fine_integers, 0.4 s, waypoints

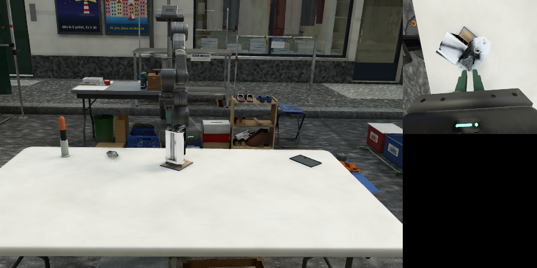R 499 -136 1006, 0 0 -100, 100 -7 0, 13. Base. Camera 2268 -432 1518, -92 25 -31, 25 97 2
49869,-13583,100605,22992,21396,52,1284,0,0,0

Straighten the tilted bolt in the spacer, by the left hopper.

49860,-13585,100349,25636,18167,25,1284,9,23,1
